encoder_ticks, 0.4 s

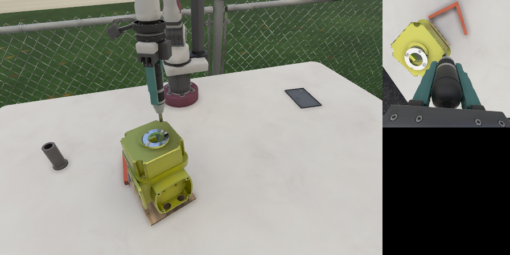R joints 15 16 92 -25 79 -103, 390 -115 269, 7 -4 -100, -90 42 -8, 35. Camera 866 -125 561, -74 15 -65, 22 97 -4
2224,2231,3097,1768,2952,881,35

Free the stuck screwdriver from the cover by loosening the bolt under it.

2228,2236,3092,1773,2961,875,26
